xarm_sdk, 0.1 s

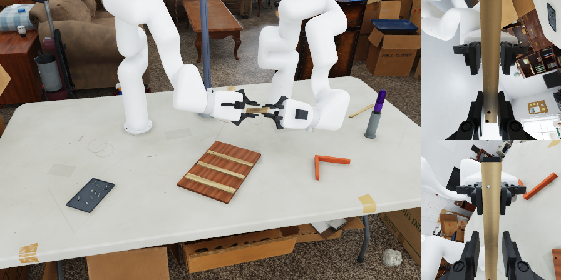R 385 88 224, 0 97 -25, 50 -22 -84, 30. L 431 140 237, 0 -97 26, 50 -22 -84, 17. Camera 1471 -266 861, -81 15 -56, 18 98 0
right.set_servo_cartesian([385.1, 87.6, 223.7, -106.9, -28.9, 8.5])
right.set_gripper_position(284)
left.set_servo_cartesian([430.9, 139.7, 236.9, -72.9, 29.0, -171.4])
left.set_gripper_position(163)

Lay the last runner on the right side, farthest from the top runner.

right.set_servo_cartesian([385.8, 88.3, 223.6, -106.9, -28.9, 8.4])
right.set_gripper_position(0)
left.set_servo_cartesian([431.1, 139.5, 236.7, -72.9, 28.9, -171.4])
left.set_gripper_position(4)
